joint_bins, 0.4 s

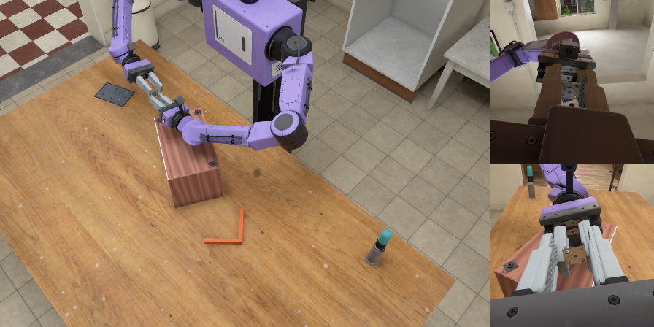R joints 95 67 68 119 14 -41 67, 436 -61 1070, 4 99 -14, 97 -1 26, 35. L joints 83 45 70 109 42 -36 34, 445 -47 1038, 3 -100 2, 96 4 27, 23. Torso joints 785. Base. Camera 929 951 2122, -39 -44 -81, -74 67 0

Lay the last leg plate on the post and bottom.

136 138 123 129 120 118 136 95 130 133 126 130 127 125 131 55 128 128 128 128
